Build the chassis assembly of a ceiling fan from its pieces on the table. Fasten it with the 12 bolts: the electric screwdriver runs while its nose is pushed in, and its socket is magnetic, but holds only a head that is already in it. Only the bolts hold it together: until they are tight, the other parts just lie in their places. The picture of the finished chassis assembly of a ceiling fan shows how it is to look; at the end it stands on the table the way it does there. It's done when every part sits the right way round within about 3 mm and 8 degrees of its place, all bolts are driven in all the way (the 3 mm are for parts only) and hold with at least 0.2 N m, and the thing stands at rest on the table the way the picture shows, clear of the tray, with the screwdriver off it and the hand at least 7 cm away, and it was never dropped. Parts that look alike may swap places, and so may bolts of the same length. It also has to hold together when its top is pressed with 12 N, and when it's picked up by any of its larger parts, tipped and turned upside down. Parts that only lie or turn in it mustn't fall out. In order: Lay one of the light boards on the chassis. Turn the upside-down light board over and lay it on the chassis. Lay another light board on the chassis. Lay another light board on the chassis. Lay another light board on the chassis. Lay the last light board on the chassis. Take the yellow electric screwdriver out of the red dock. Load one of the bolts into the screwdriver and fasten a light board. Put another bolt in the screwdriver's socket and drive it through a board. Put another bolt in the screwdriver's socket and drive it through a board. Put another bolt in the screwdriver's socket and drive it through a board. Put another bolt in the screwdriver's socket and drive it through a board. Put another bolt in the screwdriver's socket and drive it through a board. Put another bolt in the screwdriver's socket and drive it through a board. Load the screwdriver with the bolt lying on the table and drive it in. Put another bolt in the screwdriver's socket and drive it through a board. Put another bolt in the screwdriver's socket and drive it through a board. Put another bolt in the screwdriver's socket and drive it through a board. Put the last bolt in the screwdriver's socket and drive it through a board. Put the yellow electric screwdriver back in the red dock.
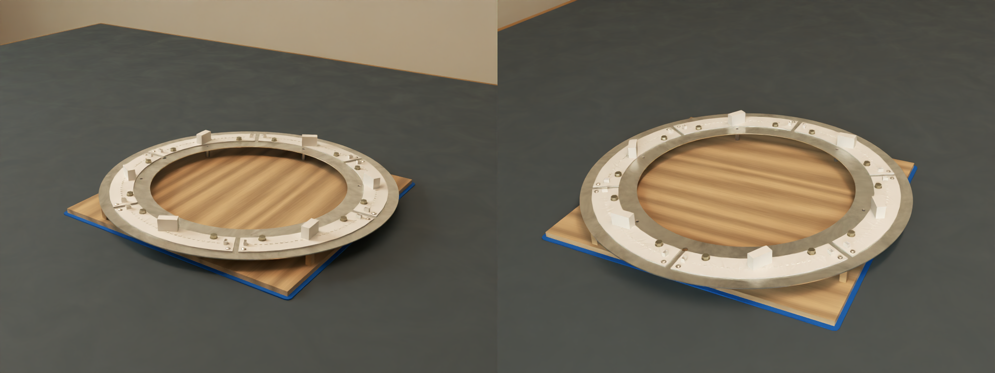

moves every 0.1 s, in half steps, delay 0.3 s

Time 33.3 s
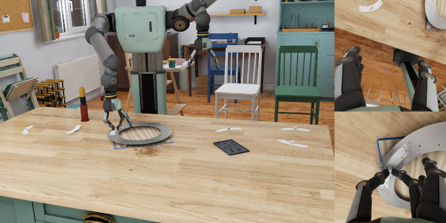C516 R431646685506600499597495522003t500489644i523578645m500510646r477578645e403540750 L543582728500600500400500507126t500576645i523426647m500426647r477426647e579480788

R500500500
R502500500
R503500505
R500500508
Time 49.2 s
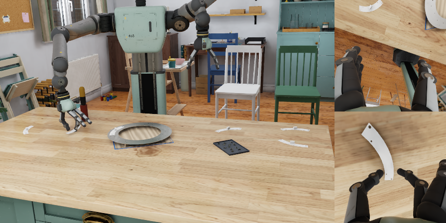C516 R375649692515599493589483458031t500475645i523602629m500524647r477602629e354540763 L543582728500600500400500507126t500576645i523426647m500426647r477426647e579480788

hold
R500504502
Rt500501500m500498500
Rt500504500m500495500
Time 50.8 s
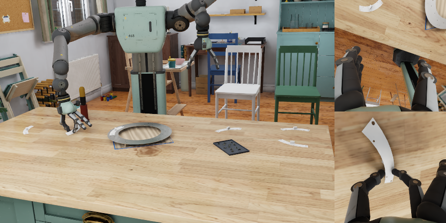C516 R375650692515599493589483458014t500479645i523602629m500511647r477602629e355542763 L543582728500600500400500507126t500576645i523426647m500426647r477426647e579480788

Rt500507498i500494505m500491496r500494505
Rt500503499i500494505m500496498r500494505
Rt500503500i500493505m500496499r500493505
R499496504t500504499i500493505m500495498r500493505
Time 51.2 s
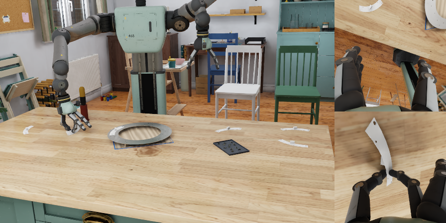C516 R375651692516599492589483458000t500485643i523597634m500503643r477597634e355542763 L543582728500600500400500507126t500576645i523426647m500426647r477426647e579480788

R500492502t500505499i500494504m500494498r500494504
R500482502i500493504m500493497r500493504
R500470502
R500460502t500504499i500495503m500493497r500495503
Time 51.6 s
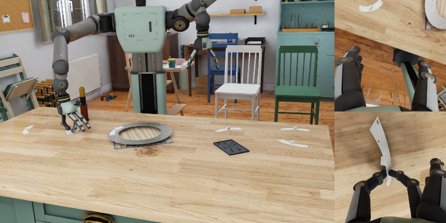C516 R375650692515599493589483458000t500486643i523589639m500502644r477589639e355542763 L543582728500600500400500507126t500576645i523426647m500426647r477426647e579480788

R500454502i500495502r500495502
R501462502i500496502r500496502e499476498
R500474502t500505498m500493497
R499488504i500497501r500497501
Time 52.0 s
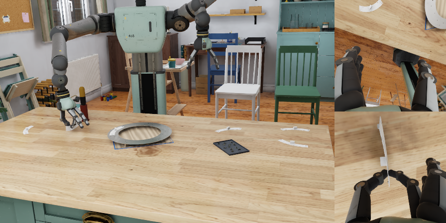C516 R375641692516598492589483458000t500487643i523582643m500502644r477582643e352537764 L543582728500600500400500507126t500576645i523426647m500426647r477426647e579480788

hold
Rm500492497
hold
hold
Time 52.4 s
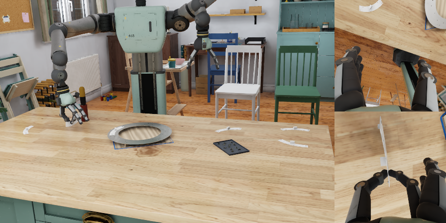C516 R375639692515599492589483458000t500487643i523579645m500502644r477579645e351535765 L543582728500600500400500507126t500576645i523426647m500426647r477426647e579480788

Rm500492496
Rt500506498 Li500496498r500496498
Li500487494r500487494
Li500480490r500480490
Li500477485r500477485
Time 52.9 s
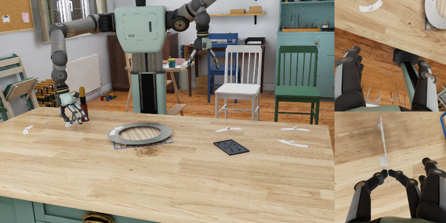C516 R375639692516599493589483458000t500487643i523578645m500501645r477578645e351535765 L543582728500600500400500507126t500576645i523424646m500426647r477424646e579480788

Li500484488r500484488
Li500491492r500491492
hold
Rm500491496
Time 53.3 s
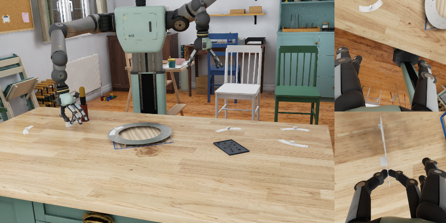C516 R375639692516599493589483458000t500487643i523578645m500501645r477578645e351535765 L543582728500600500400500507126t500576645i523402633m500426647r477402633e579480788

hold
Li500498498r500498498
Li500498498r500498498
L501498502
L505496503500496500500i500498498r500498498
L512496503498492500500
L517494504498488500500
L523492506498486500500e505498512
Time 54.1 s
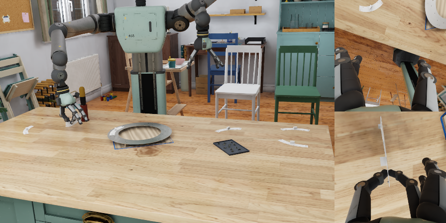C516 R375639692516599493589483458000t500487644i523578645m500501645r477578645e351535765 L544582728500600500400500506126t500576645i523403634m500426647r477403634e579480788

L529492507496482501500
R500498502 L533492508496480501500e511498521
L537492509498476501500
L541492510498472501500e511500523
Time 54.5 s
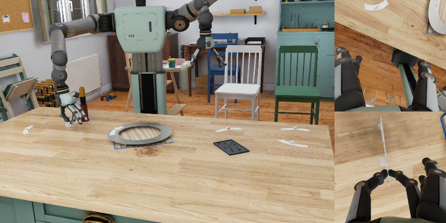C516 R375639692516599493589483458000t500487644i523578645m500501645r477578645e351535765 L550580729500600498400500493126t500576645i523405635m500426647r477405635e582481792

L544494513496470501500
Rt500506498 L546494516496468501500e517504531
L545498520497466503500e516506533
L544500521497464505500
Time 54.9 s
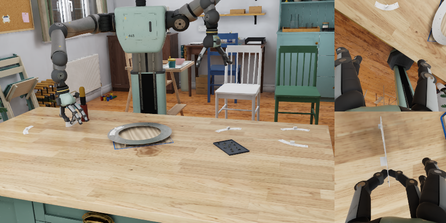C516 R375640692516599493589483458000t500487644i523578645m500501645r477578645e351535764 L557579731499600496403498475126t500576645i523405635m500426647r477405635e586482799

L542504521497462505500e522518536
L540506522498460508500e520514534
L537512526498460510500
L532516527499458510500e524530535
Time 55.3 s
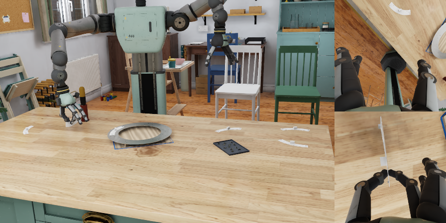C516 R375639692515599493589483458000t500487644i523578645m500501645r477578645e351535764 L568580735496600492416493447126t500576645i523405635m500426647r477405635e591485808

L526522527501458511500
L518524527501458513500
L510530525502458515500
L502534523504460516500e519546521
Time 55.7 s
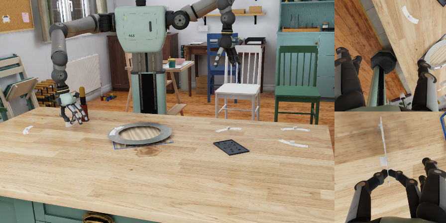C516 R375639692515599493589483458000t500487644i523578645m500501645r477578645e352535764 L575584740490599490437486423126t500576645i523405635m500426647r477405635e597492817

L495536519504462516500e520554518
L485538517506462518500e519560513
Rm500490495 L476540513508464518500e517562504
L467540510510466519500e515564498
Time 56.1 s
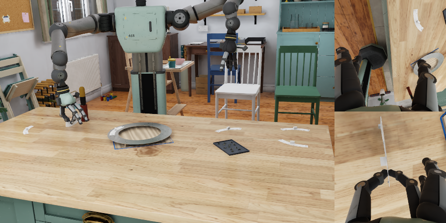C516 R375639692515599493589483458000t500487644i523578645m500501645r477578645e351535764 L575592744481598488465482408126t500576645i523405635m500426647r477405635e601502823

L460538504510468517500e511562490
L452538500511472515500e508560484
L447536499513474516500e506558477
L443530496513476514500
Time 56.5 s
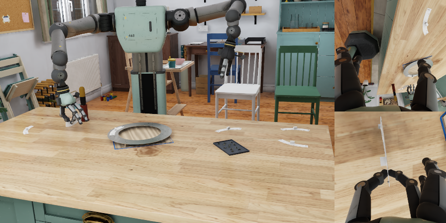C516 R375640692515599493589483458000t500487644i523578645m500501645r477578645e351535764 L567601745471595489492486401126t500576645i523405635m500426647r477405635e604514824

L442526494514478512500
L440524493514480510500
L440520493515482508500e495542455
L440516491513484505500e491532452
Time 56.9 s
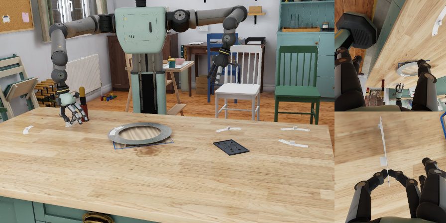C516 R375639692515599492589483458000t500487644i523578645m500501645r477578645e351535764 L556607744464593492509495400126t500576645i523405635m500426647r477405635e605524819

Re505502495 L443514490514486503500e490524450
L447512491512486501500
L443500488515484498500e486508441
L448496487514484493500
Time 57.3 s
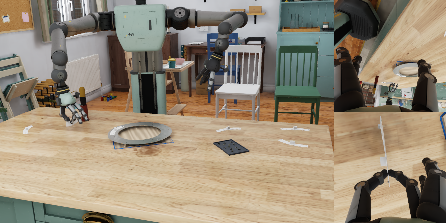C516 R375639692515599492589483458000t500487644i523578645m500501645r477578645e352534764 L545612742461592497520506402126t500576645i523405635m500426647r477405635e603531810

L457500489513486491500e481490437
L467498492511488490500e481484446
Re503504497 L478496490509488490500e481480452
L485496492507488487500e483480454
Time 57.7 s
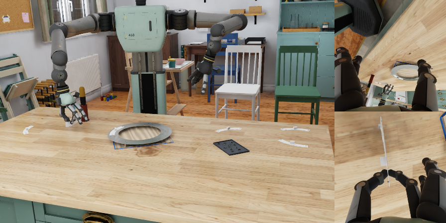C516 R375639692515599493589483458000t500487644i523578645m500501645r477578645e352534764 L534613739465593502532515406126t500576645i523405635m500426647r477405635e600532799

L490490491506488485500e482476458
L494488490504488484500e481470460
L500490492504488484500e482472466
Re510498494 L504488491501488486500e481466468
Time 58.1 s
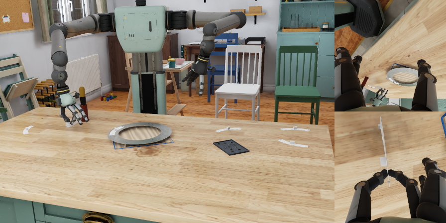C516 R375639692516598492589483458000t500487644i523578645m500501645r477578645e351535764 L531612737472596504541516410126t500576645i523405635m500426647r477405635e597527790

L510488492501488486500e484468473
L512488493500488485500e484466475
L514490493500488485500e483472479
L515486491499490487500e484472482
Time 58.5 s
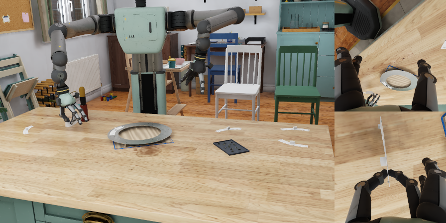C516 R375639692516598492589483458000t500487644i523578645m500501645r477578645e351534764 L533610734482598504550513415126t500576645i523405635m500426647r477405635e594520784

L514486493499490487500
L514486493497490489500e485472486
L514490495499492489500
L512488495498492491500e488480491
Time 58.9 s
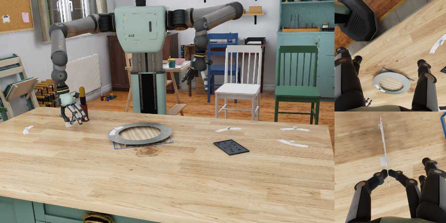C516 R375639692516598492589483458000t500487644i523578645m500501645r477578645e352534764 L536607732492600502559507419126t500576645i523405635m500426647r477405635e591515781

L511490497498494493500
L509490498499496496500e491486494
L506494501499496496500
L504496501
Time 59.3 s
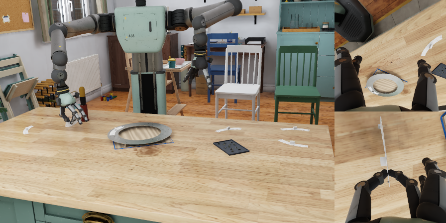C516 R375640692515599493589483458000t500487644i523578645m500501645r477578645e351535765 L539606731498600500563502423126t500576645i523405635m500426647r477405635e589511781

hold
hold
hold
hold
hold
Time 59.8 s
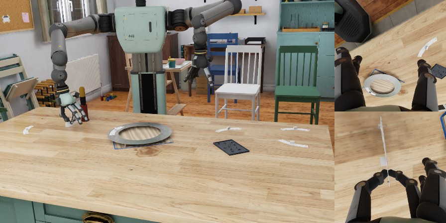C516 R375639692515599493589483458000t500487644i523578645m500501645r477578645e351535764 L540605730500600500565500424126t500576645i523405635m500426647r477405635e589509780

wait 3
R503496503500496498500 L496498501500504502500t500499501i500493494m500502501r500493494
R511494507499486498500 L488496499501510504500t500494502i500494495m500510503r500494495
R524490512493468496500 L476492496500522508500t500486505i500497498m500522506r500497498
R536486519489450495500 L463486493499536514500t500475506i500502501m500539505r500502501
R549480525485432492500 L447482489497548522500t500477505i500506505m500535503r500506505
R561476530482418489500e490474506 L434478483493560527500t500475502i500506505m500536497r500506505e492494490
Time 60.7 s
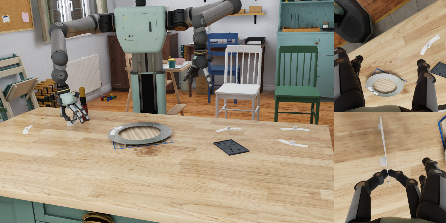C516 R379638694519598492595480475000t500487644i523578645m500501645r477578645e350534765 L536604730495600501555503416111t500568648i523401632m500440651r477401632e588509780

R568474532476412488500 L428478482488568530500t500487499i500507505m500515497r500507505
R569474530472412489500 L424476481485572533500t500506495i500494495m500489494r500494495
R570474532470410488500 L420476480481572534500t500500494i500490492m500481496r500490492
R570472532468412490500 L422478480475570533500i500492493r500492493e488500483
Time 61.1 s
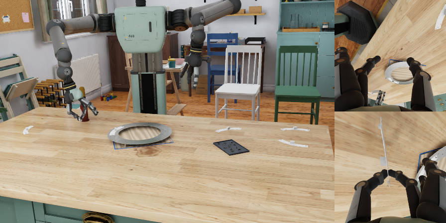C516 R393633700531595493589474536000t500487644i523578645m500501645r477578645e347529767 L522600726476597502511504401051t500545651i523408638m500476650r477408638e587508779

R568472532464414489500 L425478479471568534500t500506497i500495496m500500499r500495496
R568474532462414488500 L422478480468568535500t500504498
R566476533460416488500 L424480483465564534500t500501499m500509500
R570474532456416487500e497498503 L422478480460562535500t500494499m500510500
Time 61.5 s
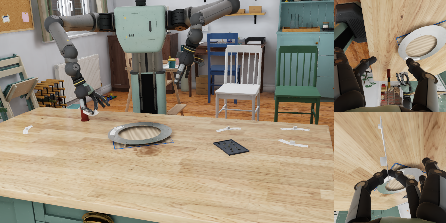C516 R406628705541591493551483584000t500487644i523578645m500501645r477578645e345524769 L506595721456590503465486407070t500547646i523401632m500459647r477401632e585509775

R566476531453420488500 L426480483461554533500t500490500m500511500e485512480
R568474532450420487500 L427486486461548531500t500489500m500512500
R569472530448424487500e500502500 L435494490466538527500t500489500m500512500
R568476532446424486500e498516500 L442508494475526518500t500489500m500506500e478520472
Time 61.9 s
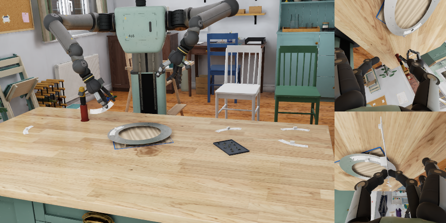C516 R423622713554584494484517597000t500487644i523578645m500501645r477578645e344522770 L487591717435576505435448444055t500545645i523399631m500472647r477399631e583512771

R569474530441426487500 L450518496484514513500t500488500m500505500
R569474530439428487500 L454526501492506506500t500488500
R564478531441434487500 L461534507t500487500
R557478529447444489500 L464532505t500494499m500502499
